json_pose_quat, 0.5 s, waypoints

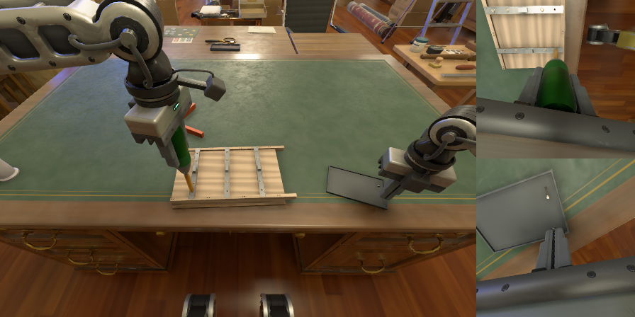R 361 -363 44, -1 -1 -100, -41 -91 1, 2. L 371 115 185, -1 0 -100, -98 21 0, 37. Base. Head 0 50. Camera 117 0 467, 64 0 -77, 0 -100 0
{"right": {"position": [0.361, -0.363, 0.044], "rotation": [0.003, 0.978, -0.209, -0.004], "gripper": 0.002}, "left": {"position": [0.371, 0.115, 0.185], "rotation": [0.003, 0.628, -0.778, -0.001], "gripper": 0.037}, "base": [0.000, 0.000, 0.000], "head": [-0.002, 0.872]}

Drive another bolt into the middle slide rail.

{"right": {"position": [0.362, -0.359, 0.059], "rotation": [-0.001, 0.980, -0.201, 0.000], "gripper": 0.000}, "left": {"position": [0.371, 0.114, 0.184], "rotation": [0.003, 0.628, -0.778, 0.000], "gripper": 0.000}, "head": [-0.001, 0.872]}
